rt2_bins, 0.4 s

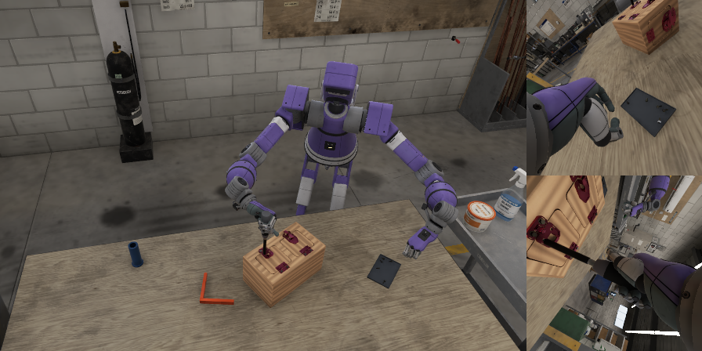R 768 -146 305, 91 27 -32, -31 95 -7, 0, tips 65 96 78, 21 30 72, 6 27 61, -11 24 57. L 537 402 130, 0 0 -100, -76 64 0, 7, tips 18 -31 107, 18 -62 108, 7 -44 74, -10 -41 66. Base. Camera 1686 42 1386, -75 -17 -64, -25 97 3

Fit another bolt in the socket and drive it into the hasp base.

0 128 130 126 128 127 128 255 128 128 128 128 128 128 128 128 128 128 128 128 128 128 128 128 128 128 237 128 128 128 128 128 128 128 128 128 128 128 128 128 128 128
